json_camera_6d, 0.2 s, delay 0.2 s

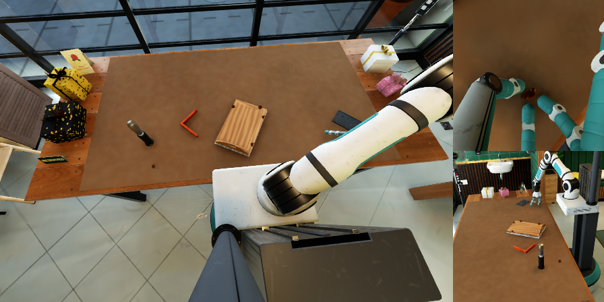R 635 -21 891, 0 38 93, -45 83 -34, 26, tips 0 -21 146, 113 -36 129, 12 17 146, -12 17 146, -113 -37 129. Base. Camera 837, 0 -38 -92
{"arm": {"position": [0.635, -0.021, 0.891], "rotation": [0.893, 0.418, -0.167, -0.450, 0.826, -0.341], "gripper": 0.026, "thumb": [0.000, -0.021, 0.146], "index": [0.113, -0.036, 0.129], "middle": [0.012, 0.017, 0.146], "ring": [-0.012, 0.017, 0.146], "little": [-0.113, -0.037, 0.129]}, "base": [0.000, 0.000, 0.000]}

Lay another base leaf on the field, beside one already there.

{"arm": {"position": [0.635, -0.020, 0.894], "rotation": [0.893, 0.418, -0.166, -0.450, 0.826, -0.341], "gripper": 0.021, "thumb": [0.000, -0.018, 0.146], "index": [0.113, -0.036, 0.130], "middle": [0.011, 0.014, 0.146], "ring": [-0.010, 0.014, 0.146], "little": [-0.113, -0.036, 0.129]}, "base": [0.000, 0.000, 0.000]}
